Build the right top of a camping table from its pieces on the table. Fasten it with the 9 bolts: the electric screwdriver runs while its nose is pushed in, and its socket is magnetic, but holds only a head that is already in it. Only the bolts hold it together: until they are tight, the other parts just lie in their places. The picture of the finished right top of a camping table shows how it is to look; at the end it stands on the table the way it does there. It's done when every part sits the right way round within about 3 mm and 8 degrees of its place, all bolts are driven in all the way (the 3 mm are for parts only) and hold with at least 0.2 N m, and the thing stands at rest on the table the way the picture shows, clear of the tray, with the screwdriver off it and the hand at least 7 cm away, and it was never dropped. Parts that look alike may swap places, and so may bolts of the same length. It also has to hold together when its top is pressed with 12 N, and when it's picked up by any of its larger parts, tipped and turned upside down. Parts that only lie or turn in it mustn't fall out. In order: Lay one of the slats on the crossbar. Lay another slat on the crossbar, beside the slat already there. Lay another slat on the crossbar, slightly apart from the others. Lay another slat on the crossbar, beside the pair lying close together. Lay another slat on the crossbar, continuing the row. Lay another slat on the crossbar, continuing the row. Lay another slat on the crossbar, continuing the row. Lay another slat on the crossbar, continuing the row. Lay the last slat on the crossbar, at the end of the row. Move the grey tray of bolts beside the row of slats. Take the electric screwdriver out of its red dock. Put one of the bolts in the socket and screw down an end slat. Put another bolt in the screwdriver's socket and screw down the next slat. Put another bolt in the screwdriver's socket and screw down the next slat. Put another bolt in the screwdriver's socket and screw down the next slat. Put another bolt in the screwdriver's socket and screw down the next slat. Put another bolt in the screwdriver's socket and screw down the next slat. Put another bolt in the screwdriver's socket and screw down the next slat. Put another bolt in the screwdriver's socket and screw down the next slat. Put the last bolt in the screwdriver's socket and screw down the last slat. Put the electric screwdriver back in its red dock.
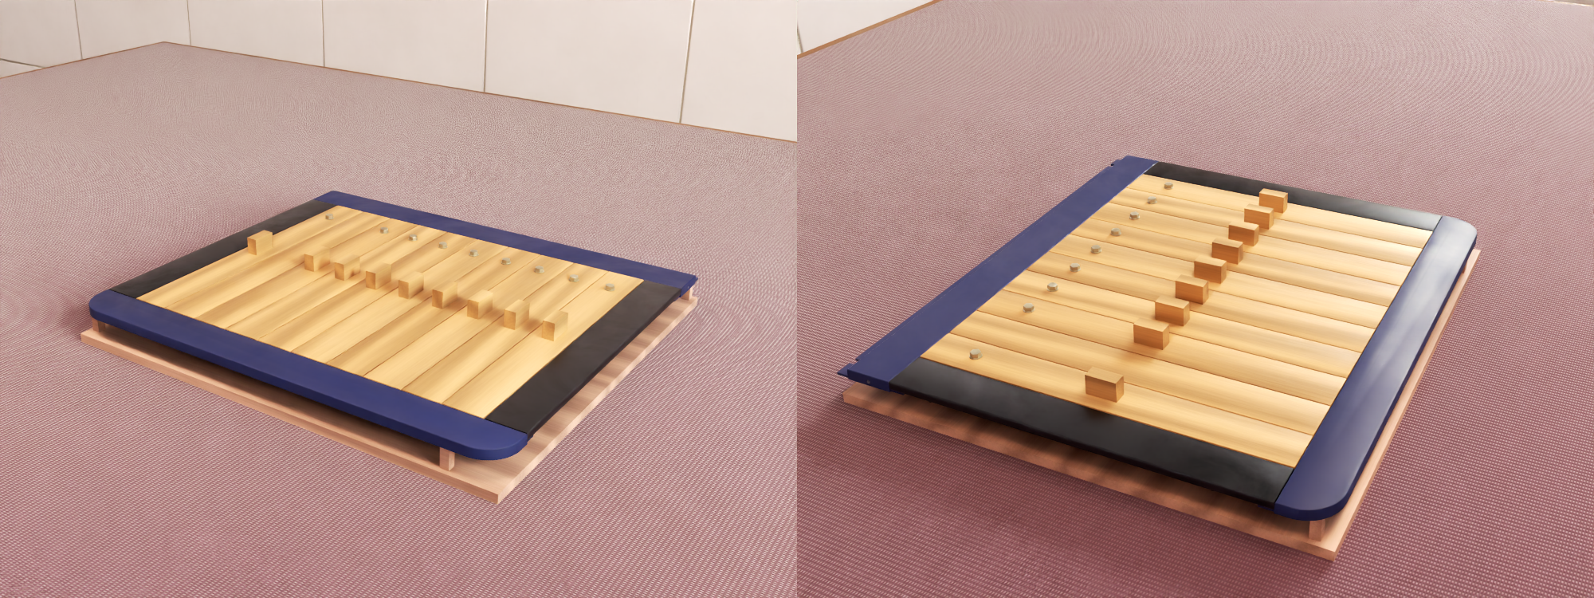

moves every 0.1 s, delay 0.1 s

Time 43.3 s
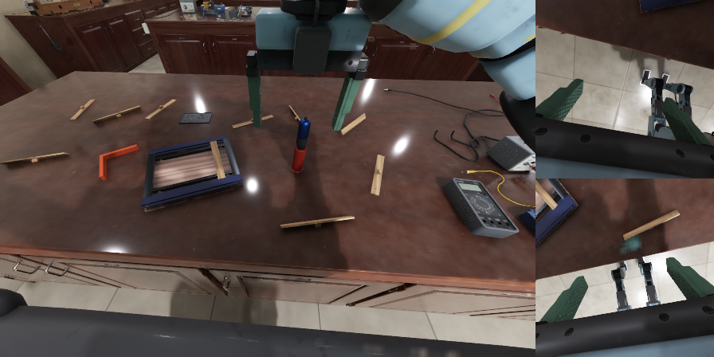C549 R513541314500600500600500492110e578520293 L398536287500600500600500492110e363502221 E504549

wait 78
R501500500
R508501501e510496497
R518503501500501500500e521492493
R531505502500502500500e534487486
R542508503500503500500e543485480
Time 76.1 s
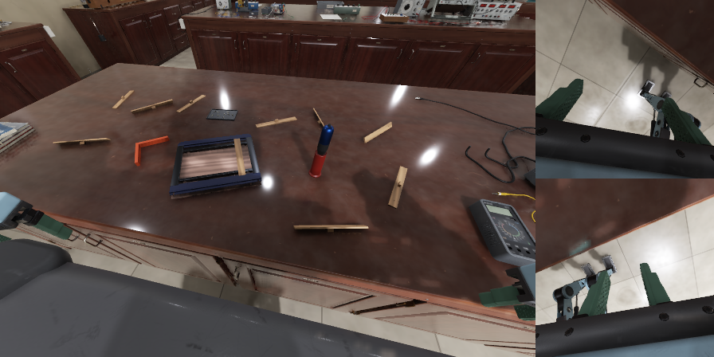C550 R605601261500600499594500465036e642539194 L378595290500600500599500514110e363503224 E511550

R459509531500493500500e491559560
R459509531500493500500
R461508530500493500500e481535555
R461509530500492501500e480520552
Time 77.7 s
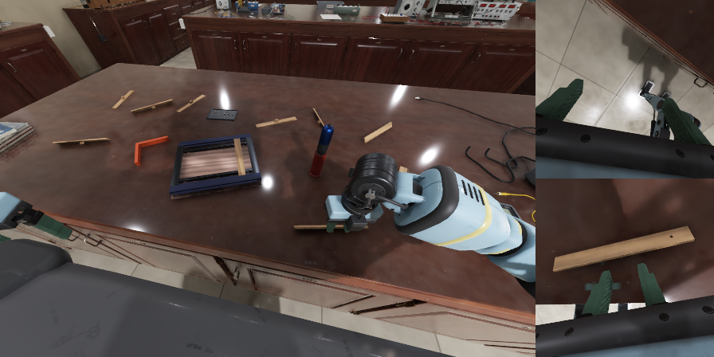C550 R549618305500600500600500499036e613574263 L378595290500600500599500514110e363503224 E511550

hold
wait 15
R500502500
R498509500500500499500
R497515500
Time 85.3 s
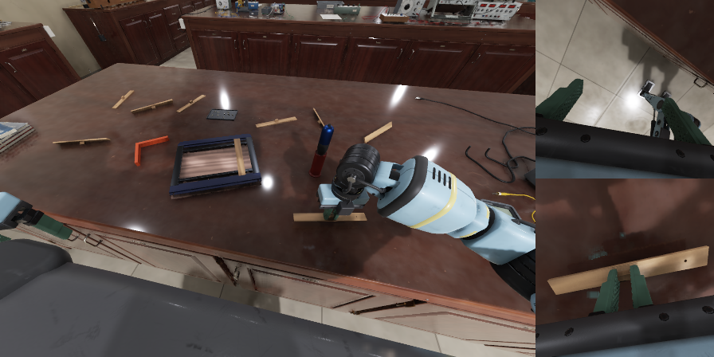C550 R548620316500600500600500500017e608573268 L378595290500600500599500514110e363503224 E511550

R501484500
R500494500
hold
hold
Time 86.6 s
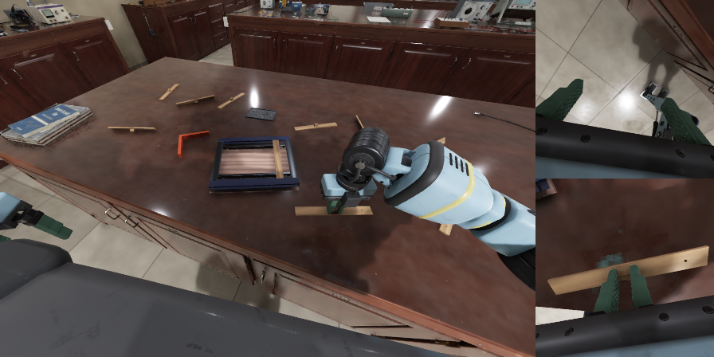C550 R548613316500600499600500500017e611569266 L378595290500600500599500514110e365503226 E511550

B502517535
B501509518
B501505511
B503508519
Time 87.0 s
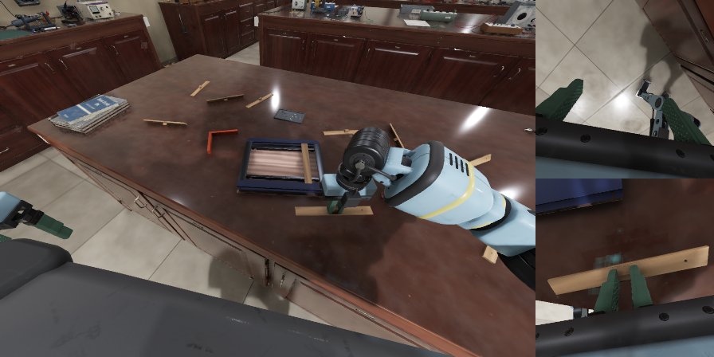C550 R549613316501600500600499500017e609569269 L379595290500600500599500514110e364503224 E511550

B507517537
B509525552
B510529559
B510528558
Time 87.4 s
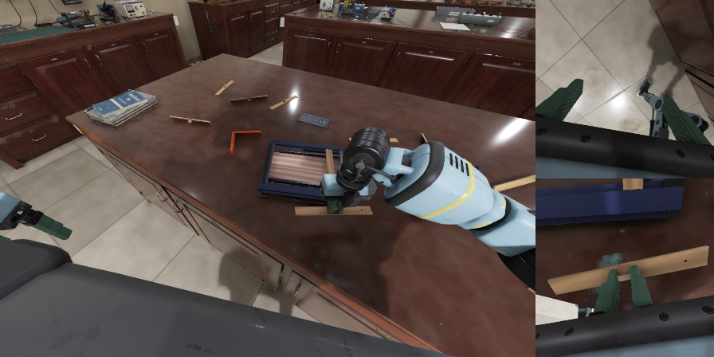C550 R548613316500600500600500500017e611569265 L378595290500600500599500514110e365503226 E511550

B509524551
B507518537
B503509519
hold
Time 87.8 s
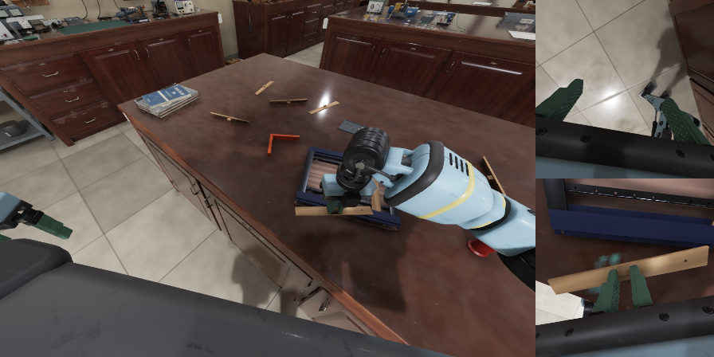C550 R549613316501600499600499500017e610569268 L379595290500600500599500514110e364503224 E511550

hold
hold
hold
hold
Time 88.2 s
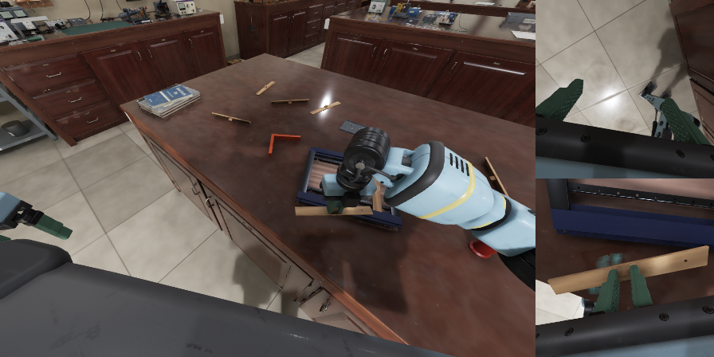C550 R548613316500600500600500500017e608569269 L378594290500600500599500514110e363503224 E511550

hold
hold
hold
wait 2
E497499
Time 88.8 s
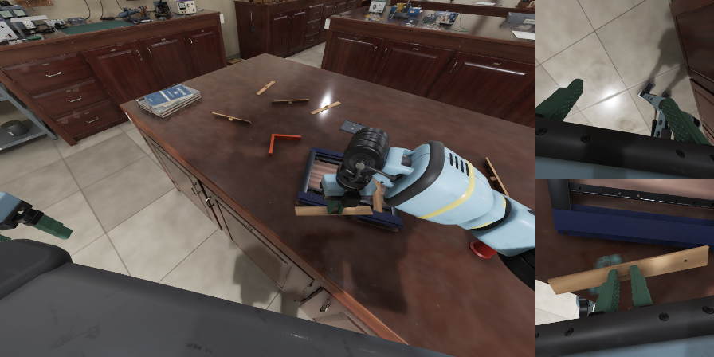C550 R548613316500600500600500500017e608569269 L378595290500600500599500514110e363503224 E511550

E479495
E449488
E415480
E389475
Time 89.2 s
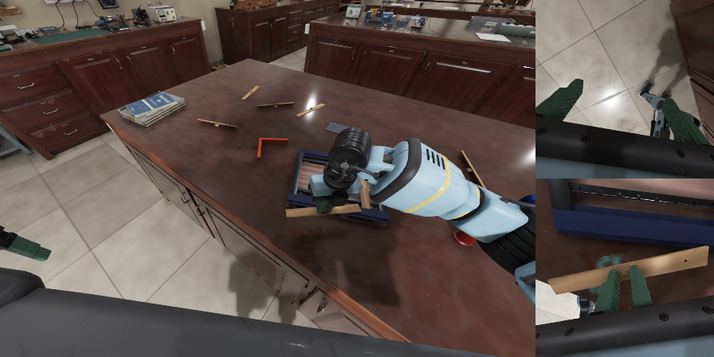C549 R538613321500600500599500512017e603570282 L372595275500600500597500526110e365503207 E504548

E378472
E385474
E410480
E446488
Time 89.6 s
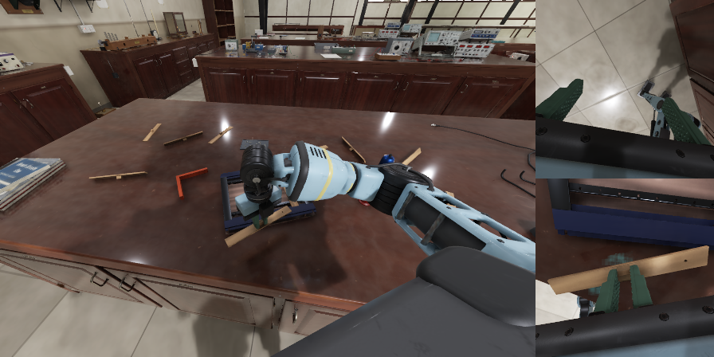C542 R491615327500600500581500558017e567572324 L368597207500600500572500569110e394505144 E476542

hold
hold
hold
hold
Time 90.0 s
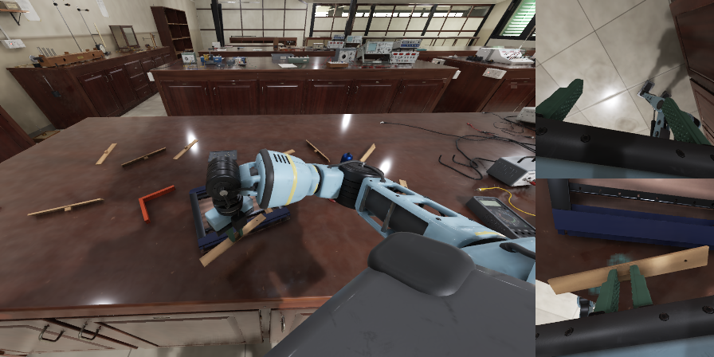C540 R479616325500600500573500569017e554572331 L373598189500600500563500578110e407506131 E468540

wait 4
R500500503500503500500
R501500509500509500500
R503500518500519500500
R505501529500530500500
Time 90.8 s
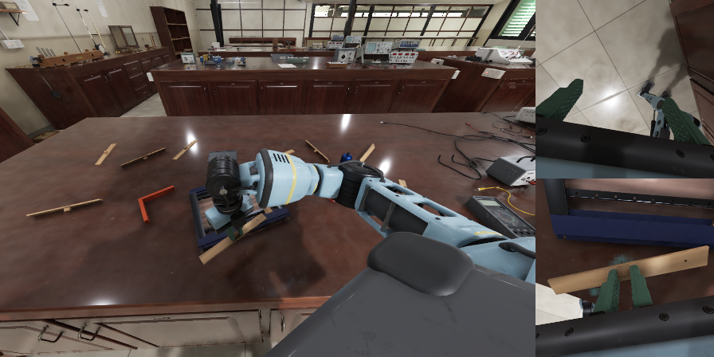C540 R479616326501600500577500564017e555572332 L373598189500600500563500578110e407506131 E468540

R506501538500538500500
R507501541500542500500
R507501541501543500500
R507501541501543500500
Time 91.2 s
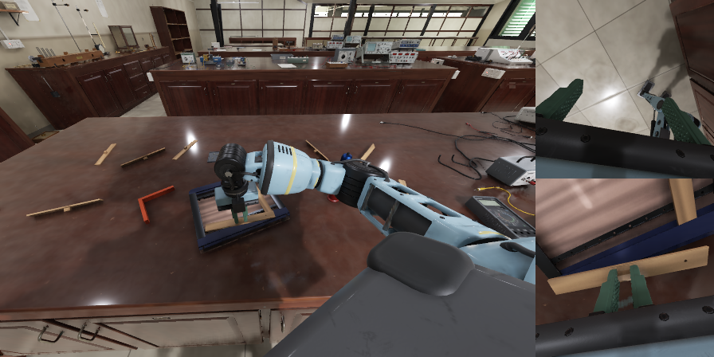C540 R481616341501600499599500516017e557572332 L373598189500600500563500578110e407506130 E468540

R506501541501543500500
R506500542500543500500
R506500541500543500500
R506501541501543500500
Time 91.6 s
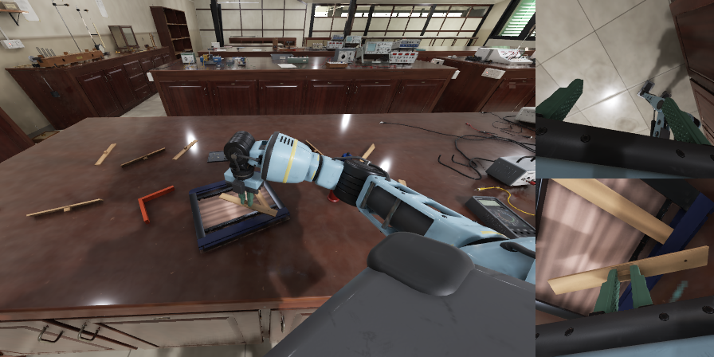C540 R485616359501600499588499452017e556571332 L373598189500600500563500578110e407506130 E468540

R505503537501538500500
R504507529501530500500
R503510519501520500500
R501511509501509500500
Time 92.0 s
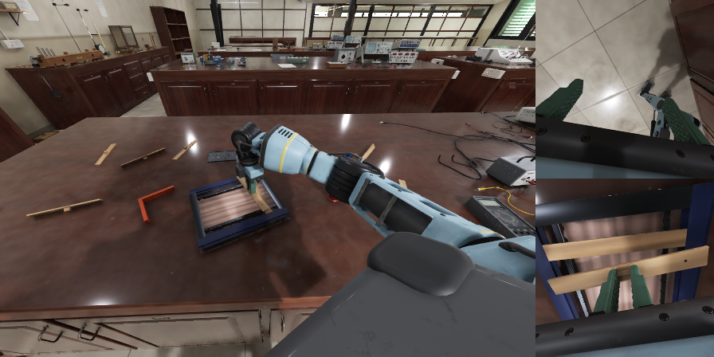C540 R487618375500600499548499412017e550569332 L373598189500600500563500578110e407506130 E468540

R500508502
hold
hold
hold
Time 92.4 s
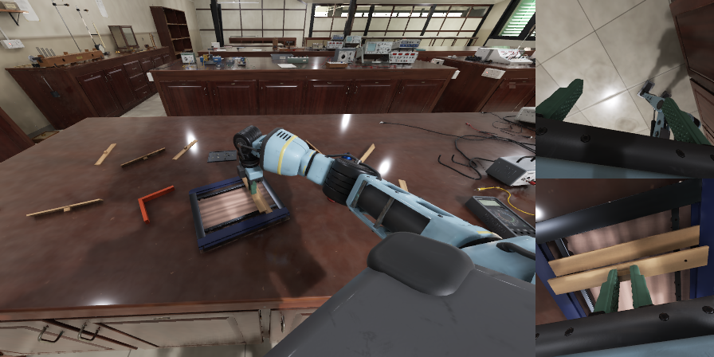C540 R488621377500600500541499409017e549570332 L373598189500600500563500578110e407506131 E468540

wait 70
R500501500
R498503500
R496506499501500501500
R495508499502500501500
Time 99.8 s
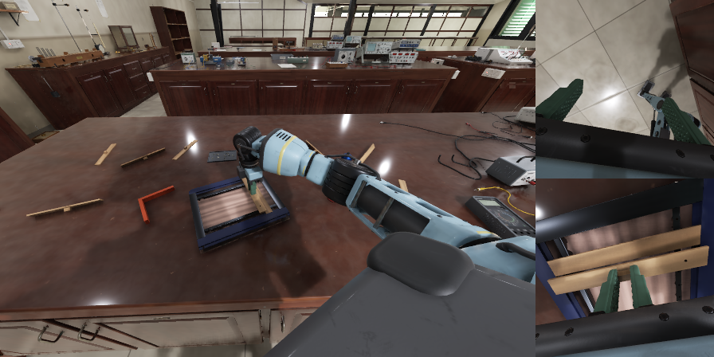C540 R487622377500600500541500409017e549570332 L373598189500600500563500578110e407506131 E468540

R496508499
R497506499501499501500
R500504499
R501502498500500500500
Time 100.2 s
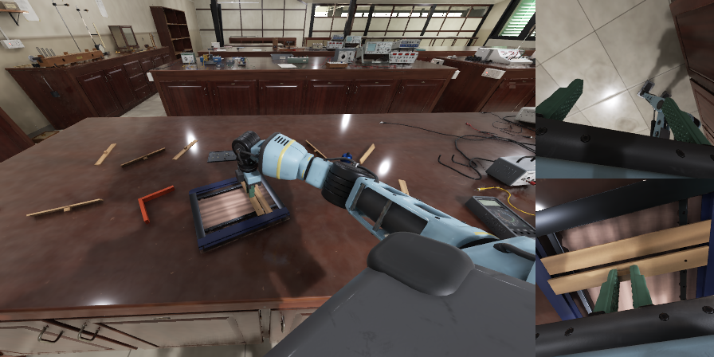C540 R486625377499600502541502409017e549572331 L373598189500600500563500578110e407506131 E468540

R501501498
R500502499498500499500
R500503500
R500502500
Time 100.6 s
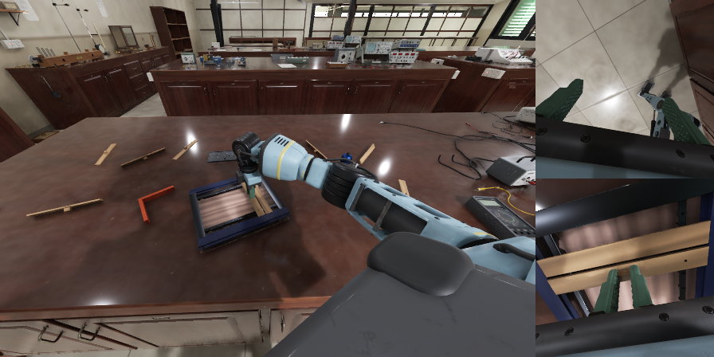C540 R486626376500600500541500409017e549572331 L373598189500600500563500578110e407506130 E468540

R501501500499500500500
R501501501
R502501501
R502501501
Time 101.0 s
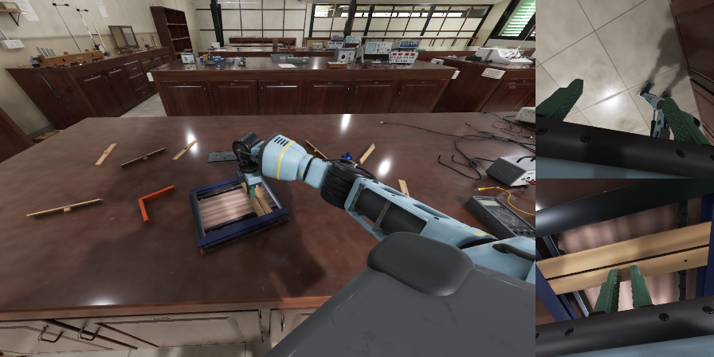C540 R486626376499600499542500409017e548572331 L373598189500600500563500578110e407506131 E468540

R502501501
hold
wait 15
E497500
E480501
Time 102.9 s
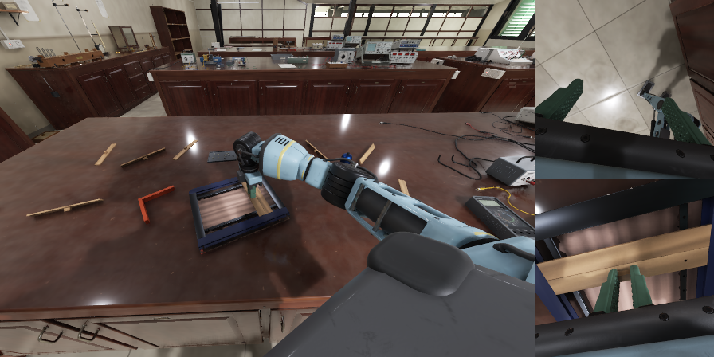C540 R487626377499600499541500409017e548572331 L373598189500600500563500578110e407506131 E468540

E455502
E437502
E439502
E459501
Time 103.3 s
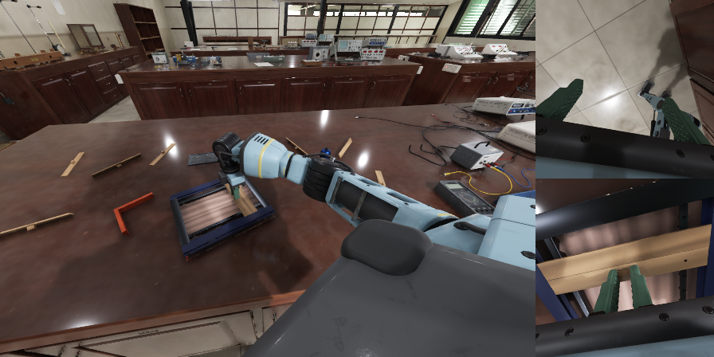C541 R465626373500600499554500416017e533572337 L380597171500600500551500586110e423506118 E460541

hold
hold
hold
hold
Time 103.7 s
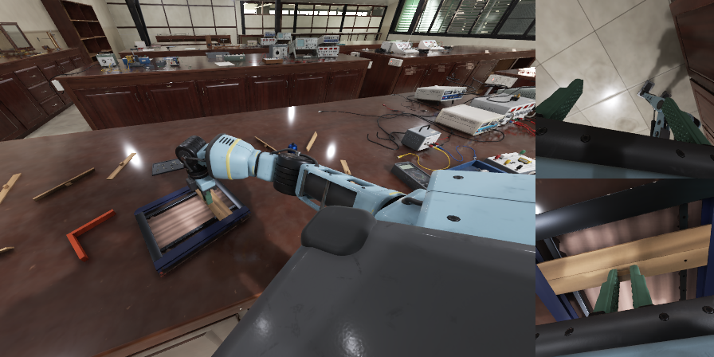C541 R446626367500600499566500424017e518572340 L390597155500600500538500593110e440506108 E451541

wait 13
R500501500500500500515
R500501500500500500514
hold
hold
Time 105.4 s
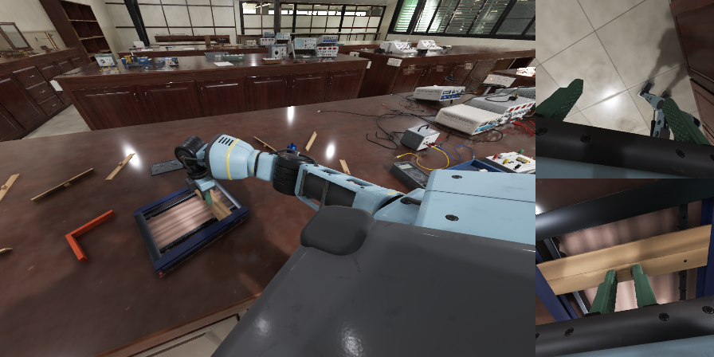C541 R446626367500600499566500425030e518572341 L390597154500600500538500593110e440506108 E451541

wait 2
R500500500
R500498500
R500495500
R500488500
R502481500500501500500
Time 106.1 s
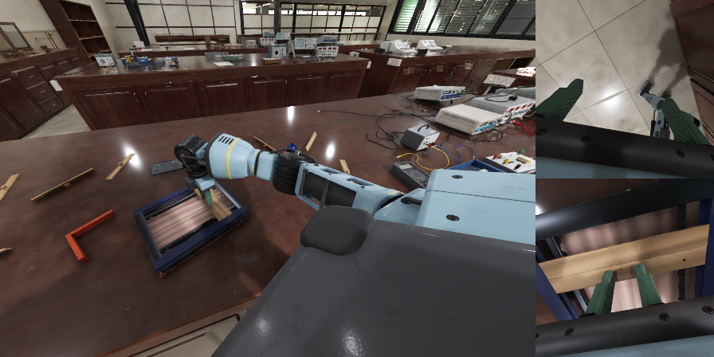C541 R446625367500600499566500425031e518571341 L390597154500600500538500593110e440506108 E451541

R510475500500502500500
R520472500500503499505
R533473500500505500500e532499513
R542476500499506500500
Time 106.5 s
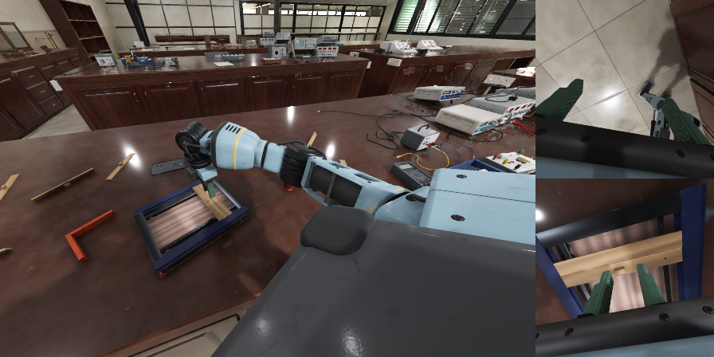C541 R452614367500600500563500422036e523568344 L390597154500600500538500593110e440506108 E451541

R547478501499506500500e546494514
R548477500500507499500e548487513
R547477500500507499500e547482511
R547477500499507500500e547480508
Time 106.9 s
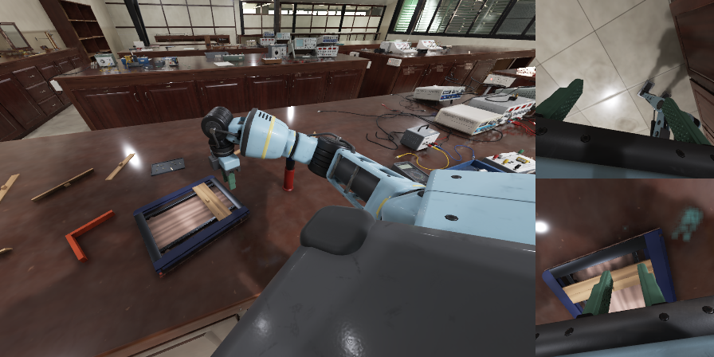C541 R472604366500600500555500416036e543566350 L390598154500600500538500593110e440506108 E451541

R548477500499507500500
R547477500499507499500
R547478500499507499500
R548477501499507500500
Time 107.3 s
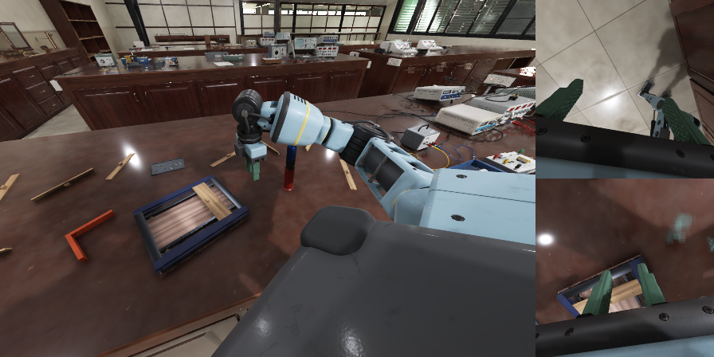C541 R492593366500600500546500411036e563559351 L390597154500600500538500593110e440505108 E451541

R549477501499507500500
R547477500499506499500
R544478500500506499500
R542481501500506500500
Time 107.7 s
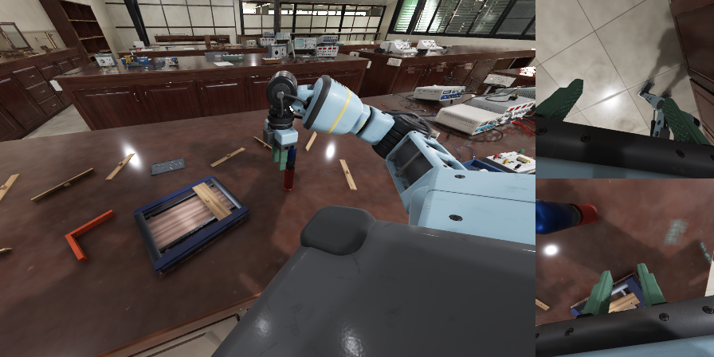C541 R513583366500600499537500407036e582552347 L390597154500600500538500593110e440505108 E451541

R542489506499506500500
R543498512499507500500
R542509519500507500500
R540517525500507499500
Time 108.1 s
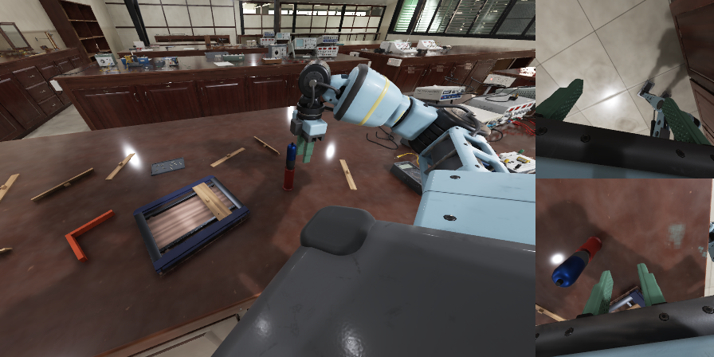C541 R532580370499600499527499404036e598546340 L390597154500600500538500593110e440505108 E451541

R538521527500507499500
R537522527500506500500
R538522527500506500500
R539522527501507500500
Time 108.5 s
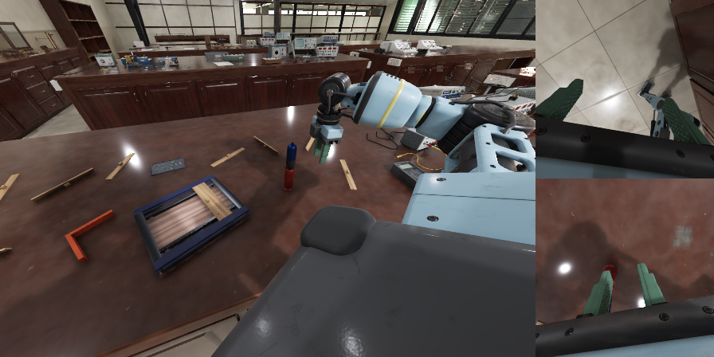C541 R549589381500600499518499402036e607542333 L390597154500600500538500593110e440505108 E451541

R539523527501507500500
R539523528501507500500
R538522528500506500500
R538522528500506500500
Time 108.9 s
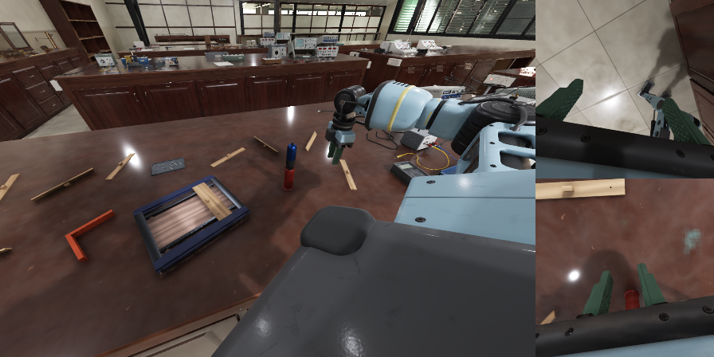C541 R566599393499600499507499400036e610539330 L390597154500600500538500593110e440505108 E451541

R538523527501507500500
R537523527501507499500
R537522527500506499500
R536523527500506500500
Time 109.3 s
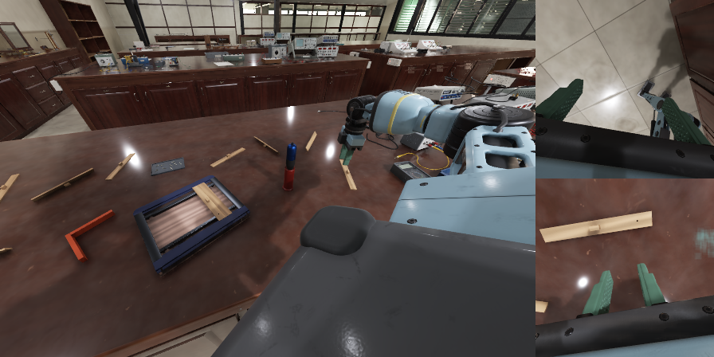C541 R583609405500600499497499400036e608542332 L390597154500600500538500593110e440505108 E451541

R530523522501505500500
R523522516501504500500
R513517510
R504512505500501499500
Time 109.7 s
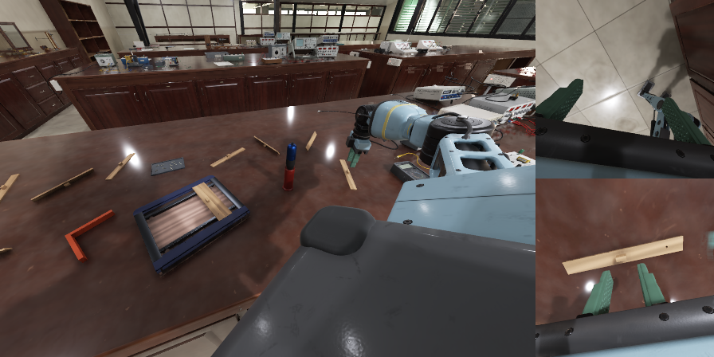C541 R596618413499600500490499401036e602549337 L390597154500600500538500593110e440505108 E451541

R500506501
hold
hold
hold
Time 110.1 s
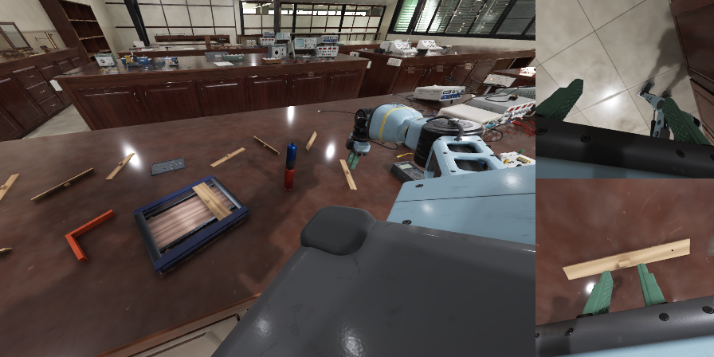C541 R596620414500600499490499401036e600551338 L390597154500600500538500593110e440505108 E451541

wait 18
R500504500
R500511501
R500517501
R500521501501500501500
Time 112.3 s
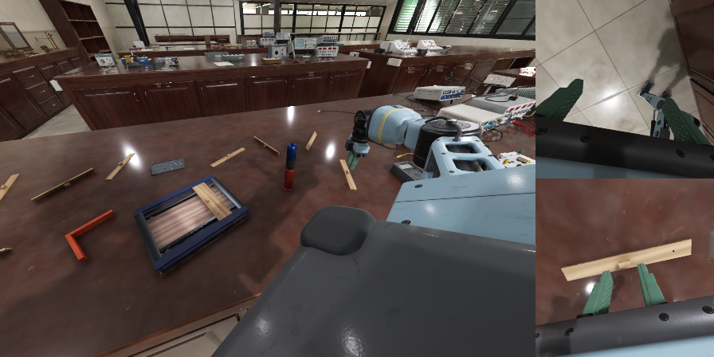C541 R596623414500600499490499401036e599552339 L390597154500600500538500593110e440505108 E451541

R500520500
R500515500
R500508500
hold
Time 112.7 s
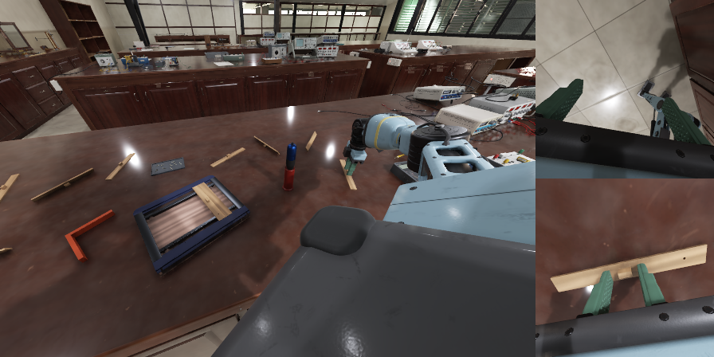C541 R596631414499600500490500401036e597555340 L390597154500600500538500593110e440505108 E451541

hold
hold
R500500500500500500464
hold
hold
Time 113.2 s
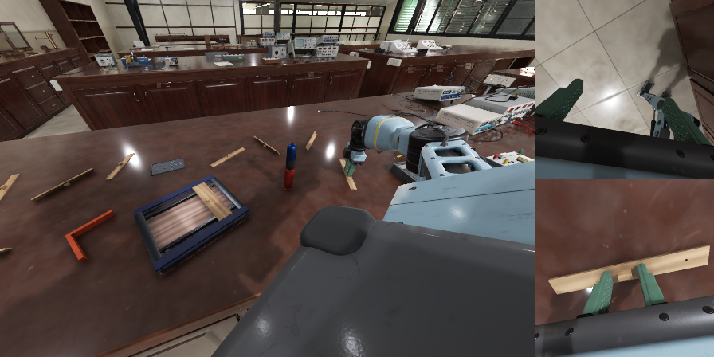C541 R596631414499600500490500401032e597555340 L390597154500600500538500593110e440505108 E451541

hold
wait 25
R500499500
R500494500
R500488500
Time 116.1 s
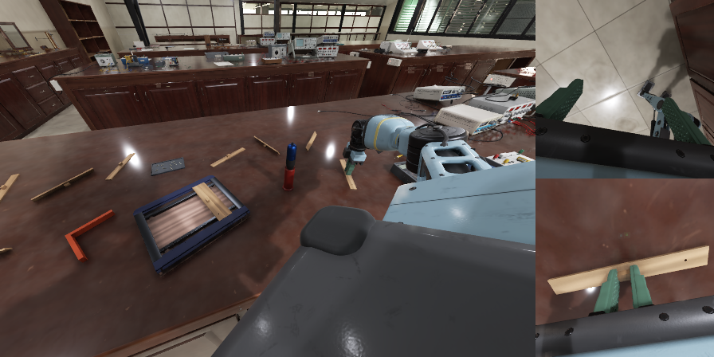C541 R596631414499600500490500401017e597555340 L390597154500600500538500593110e440505108 E451541

R500480500
R500473499
R497471494500499500500
R491474486500498500500
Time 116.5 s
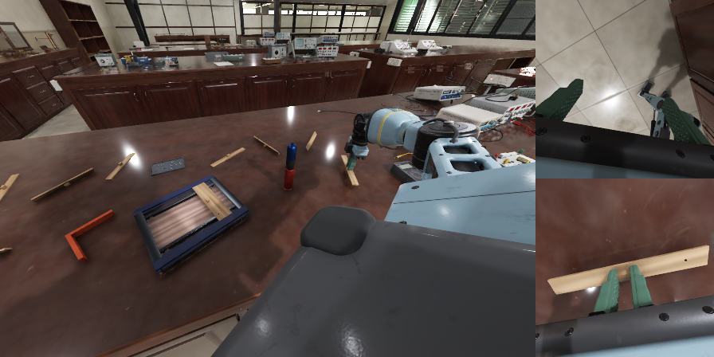C541 R596623414499600500490500401017e600551338 L390597154500600500538500593110e440505108 E451541

R484484475499496500500
R477493465499495500500e523477480
R473498458500495500500
R471500455499495501500e519481480
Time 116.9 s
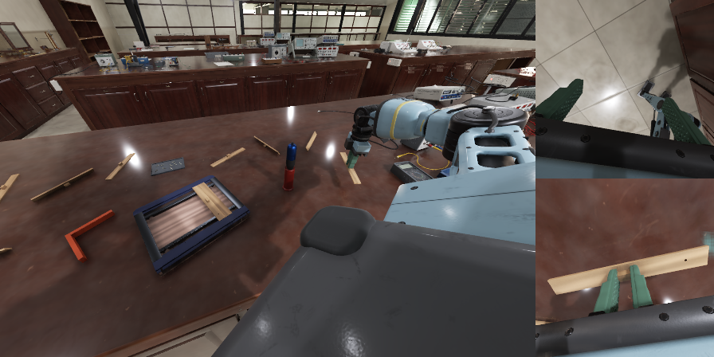C541 R589615404500600500495500400017e609541331 L390597154500600500538500593110e440505108 E451541

R471500457499495501500
R472500461499495501500
R472501459499494500500
R472500458500494501500
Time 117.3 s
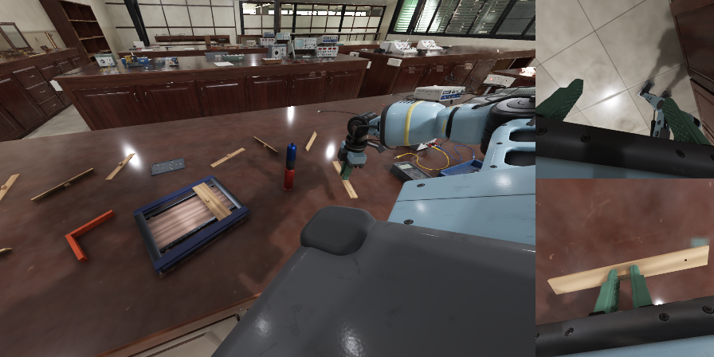C541 R577615385500600500503500400017e615534324 L390597154500600500538500593110e440505108 E451541

R472501457500494501500e506493491
R471501456499494500500
R471500457499495500500
R472500457499495500500
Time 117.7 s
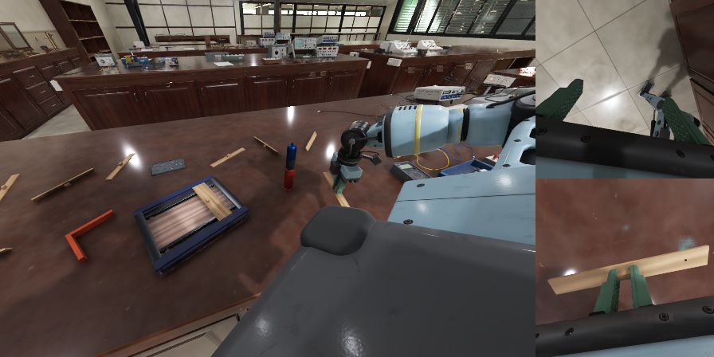C541 R564616367499600500512500401017e617530320 L390597154500600500538500593110e440505108 E451541

R473500458500494500500
R474500459500494501500e499505503
R473500459499495501500
R472501458499495500500
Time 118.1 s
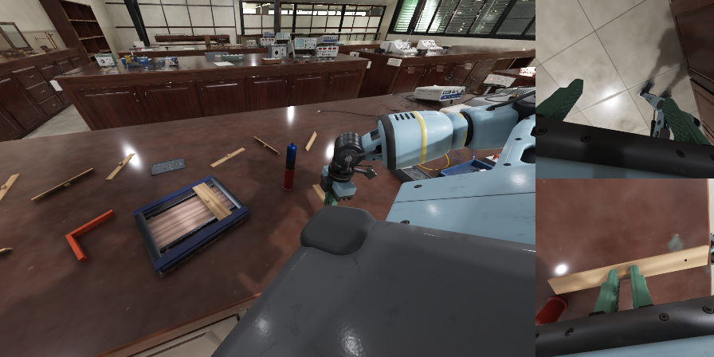C541 R552616349499600500520501402017e617530321 L390598155500600500538500593110e440506108 E451541

R470502459500494500500
R468501464500494500500
R464500477499494500500
R460500492499494500500
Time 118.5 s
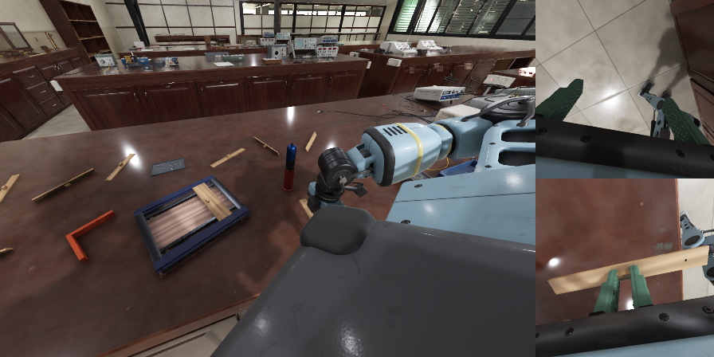C541 R538617331499600500528501404017e612537328 L390598155500600500538500593110e439506108 E451541

R457500506500495500500
R455500513500495500500
R453500517500495500500
R452501518501494500500
